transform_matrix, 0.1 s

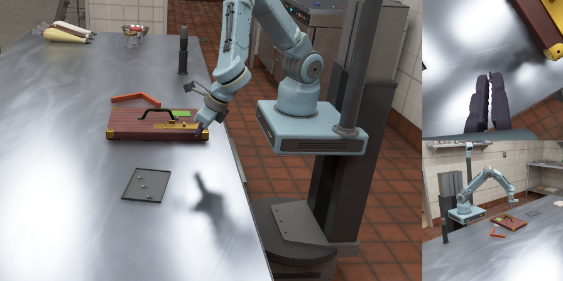R 451 343 79, 37 -19 -91, -43 -90 2, 5. Base. Camera 579 1471 586, -13 -89 -43, -99 11 7
matrix: 0.825 -0.432 0.365 0.451 -0.388 -0.902 -0.191 0.343 0.412 0.016 -0.911 0.079; gripper: 0.005
base: 0.000 0.000 0.000

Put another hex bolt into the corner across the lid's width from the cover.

matrix: 0.780 -0.559 0.282 0.438 -0.516 -0.829 -0.215 0.315 0.354 0.023 -0.935 0.080; gripper: 0.000
